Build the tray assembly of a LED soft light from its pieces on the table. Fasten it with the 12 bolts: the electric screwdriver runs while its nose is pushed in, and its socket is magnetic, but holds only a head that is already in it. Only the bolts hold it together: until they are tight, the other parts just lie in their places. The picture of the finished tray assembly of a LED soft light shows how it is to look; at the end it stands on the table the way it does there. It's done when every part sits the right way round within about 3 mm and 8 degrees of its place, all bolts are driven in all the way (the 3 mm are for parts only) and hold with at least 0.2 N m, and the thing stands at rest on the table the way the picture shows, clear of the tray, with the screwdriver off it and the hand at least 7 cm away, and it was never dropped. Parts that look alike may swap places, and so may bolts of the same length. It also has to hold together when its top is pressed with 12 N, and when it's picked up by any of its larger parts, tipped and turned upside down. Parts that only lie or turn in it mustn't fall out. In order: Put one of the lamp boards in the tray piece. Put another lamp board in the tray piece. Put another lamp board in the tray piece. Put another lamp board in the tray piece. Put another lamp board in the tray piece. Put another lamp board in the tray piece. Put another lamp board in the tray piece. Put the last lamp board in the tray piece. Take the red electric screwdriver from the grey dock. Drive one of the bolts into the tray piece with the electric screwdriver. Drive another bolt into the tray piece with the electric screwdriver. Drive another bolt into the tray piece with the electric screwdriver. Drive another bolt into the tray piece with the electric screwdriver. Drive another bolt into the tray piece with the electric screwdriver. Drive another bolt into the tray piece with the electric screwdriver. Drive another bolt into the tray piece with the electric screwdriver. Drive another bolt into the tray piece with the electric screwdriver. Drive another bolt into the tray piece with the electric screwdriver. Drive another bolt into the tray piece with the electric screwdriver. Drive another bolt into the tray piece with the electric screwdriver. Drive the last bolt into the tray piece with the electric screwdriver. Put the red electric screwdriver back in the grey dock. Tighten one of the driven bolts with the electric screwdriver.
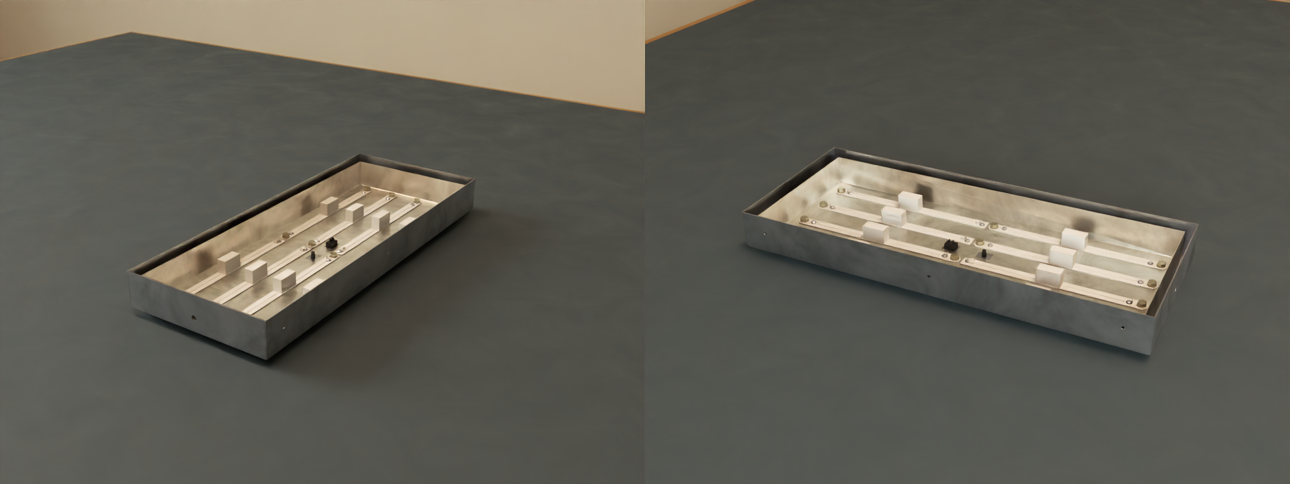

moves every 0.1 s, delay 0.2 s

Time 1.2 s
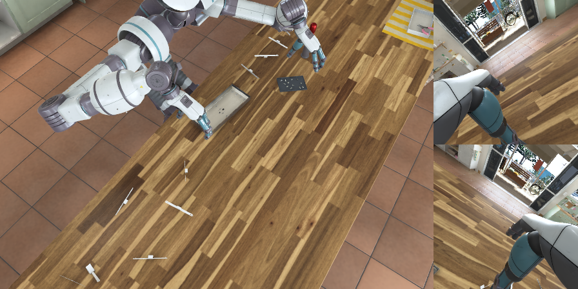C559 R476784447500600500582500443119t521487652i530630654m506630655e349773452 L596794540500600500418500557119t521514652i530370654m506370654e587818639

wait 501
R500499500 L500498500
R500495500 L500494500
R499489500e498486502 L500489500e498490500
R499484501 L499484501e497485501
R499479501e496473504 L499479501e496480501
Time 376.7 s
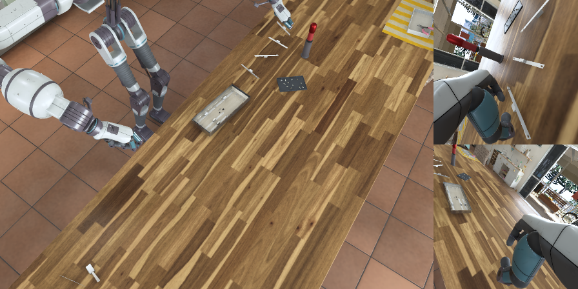C559 R411798428500600500600500492017t525532633i526585635m509555593e288720480 L603862681543587526449500586018t524468634i525415635m508446593e492757753

L497508498
L497506498
L497504498
L497503498
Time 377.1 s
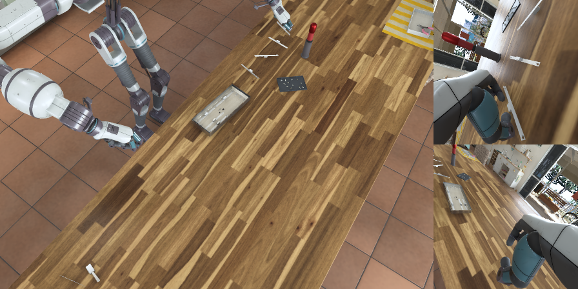C559 R411798428500600500600500492017t525532633i526585635m509555593e288719480 L602865680543587526449500586018t524468634i525415635m508446593e492760752

L496503498
L496503498
L497503498
L498502498
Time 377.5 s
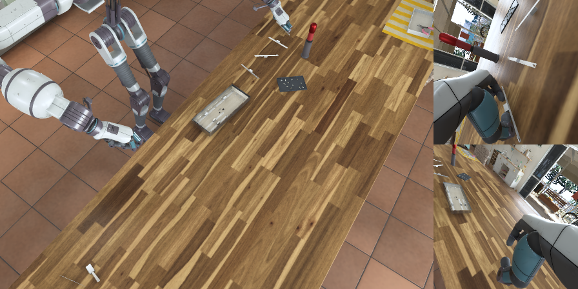C559 R411798428500600500600500492017t525532633i526585635m509555593e288719480 L601867680543587526449500586018t524468634i525415635m508446593e491761752

hold
L499501499
L499500500
L499498500
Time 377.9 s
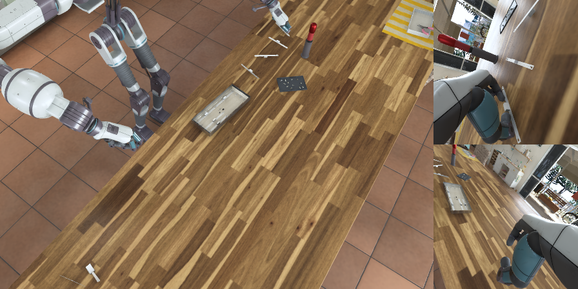C559 R411798428500600500600500492017t525532633i526585635m509555593e288719480 L600867679543587526449500586018t524468633i525415635m508446593e491762752

L500495501i500501501
L501492501
L501489500498501503500
L502486500496501507500
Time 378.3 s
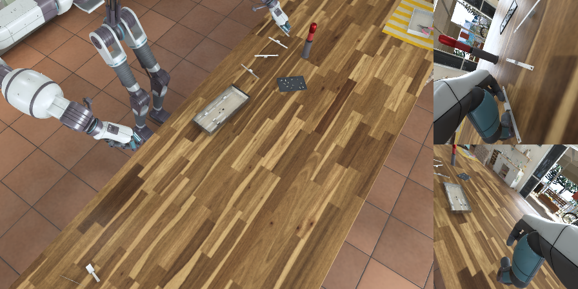C559 R411798428500600500600500492017t525532633i526585635m509555593e288720480 L600866679543587526449500586018t524468633i525415635m508446593e491761753

L503486500494500510500
L501490501493499512500
L500493501493500513500
L500492501492500514500
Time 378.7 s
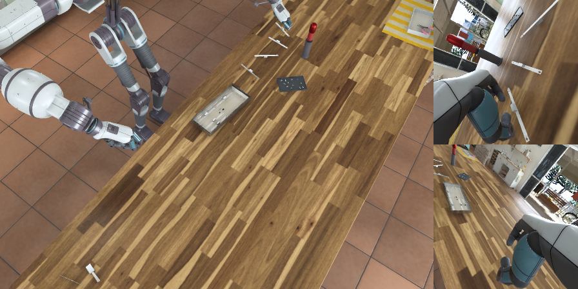C559 R411797428500600500600500492017t525532633i526585635m509555593e288719480 L600861679536591521449500586017t524468634i525416636m508446593e494754753

L500491500490500516500e502507496
L500491499489500518500
L499493498491500516500
L500494498493500512500
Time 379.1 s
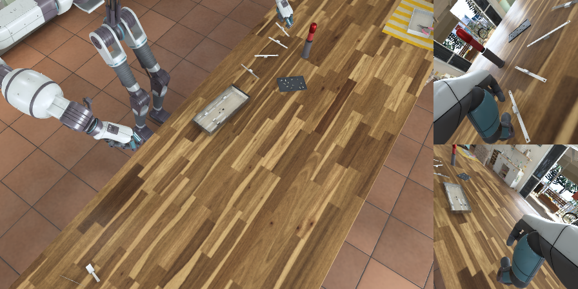C559 R411798428500600500600500492017t525532633i526585635m509555593e288719480 L599858679517598510449500586017t524468634i525416636m508446593e496752752

L500497499496500507500
hold
hold
hold
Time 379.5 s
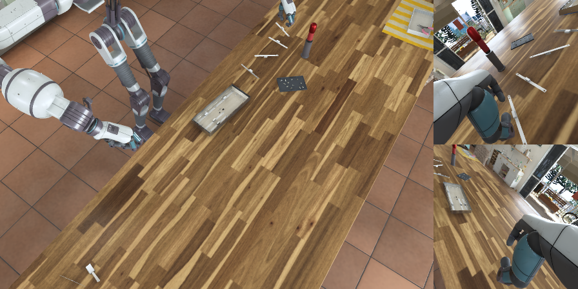C559 R411798428500600500600500492017t525532633i526585635m509555593e288719480 L599856678500600500449500586017t524468634i525416636m508446593e497757749

hold
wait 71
L500502500
L500505500
L499510500500501500500
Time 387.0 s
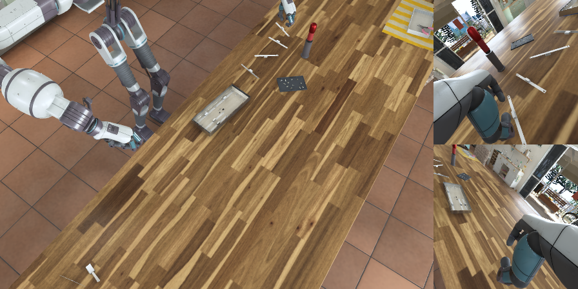C559 R411798428500600500600500492017t525532633i526585635m509555593e288719480 L599856677500600500449500586017t524468634i525416636m508446593e497757749

L499514500500502500500
L500517500
L500519501500501500500
L500517501
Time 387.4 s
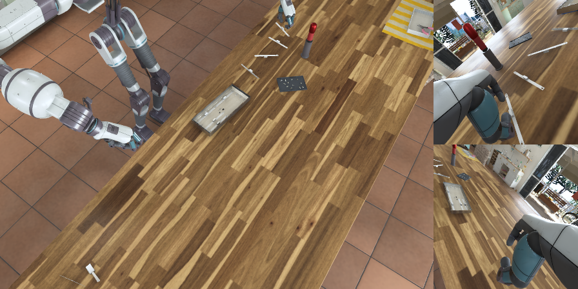C559 R411798428500600500600500492017t525532633i526585635m509555593e288719480 L598860677499600500451500587017t524468634i525416636m508446593e497760748

L500513501
L500508500
L500505500
hold
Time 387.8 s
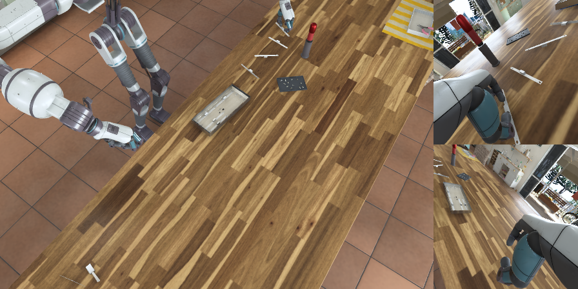C559 R411798428500600500600500492017t525532633i526585635m509555593e288719480 L598867678499600499451500587017t524468634i525416636m508446593e497765745

L500501500
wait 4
L500501500
L500502500
Li500499500
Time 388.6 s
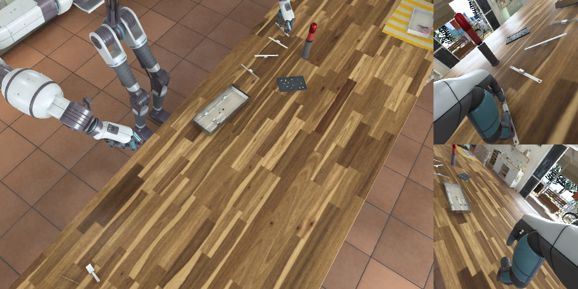C559 R411798428500600500600500492017t525532633i526585635m509555593e288719480 L598868678500600500451500587017t524468634i525416636m508446593e497766745

L500503500t500498500i500502500
Lt500495500i501505500
L500502500
hold
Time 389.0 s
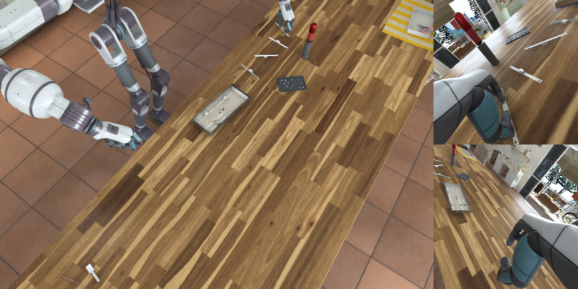C559 R410798428500600500600500492017t525532633i526585635m509555593e288719480 L598868678500600499451500587016t524467634i526417635m508446593e497766745

hold
Lt500502499i500501500
Lt500500499i500503499m500500497
Lt500498499i500503499m500501496
Li500503499
